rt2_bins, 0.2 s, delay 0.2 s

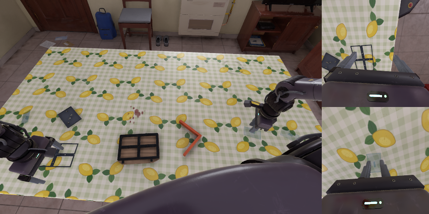R 294 -559 43, 0 0 -100, 76 -65 0, 26. L 402 298 131, 0 0 -100, -87 50 0, 110. Base. Head -20 55. Camera 122 -26 709, 54 -20 -82, -34 -94 0

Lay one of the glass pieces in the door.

0 123 124 122 128 128 129 194 128 128 128 128 128 128 0 128 128 128 128 128
